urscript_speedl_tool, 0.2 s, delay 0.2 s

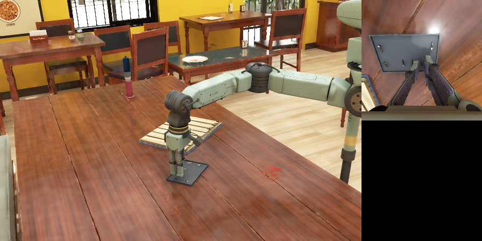R -40 659 1126, -5 100 3, -47 0 -88, 11. Base. Camera 690, -2 39 92, 100 5 0

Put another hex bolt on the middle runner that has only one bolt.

speedl(in_tool([0.000, -0.003, 0.020, 0.00, 0.00, 0.00]), a=5)
rq_move(231)
set_base([0.000, 0.000, 0.00])
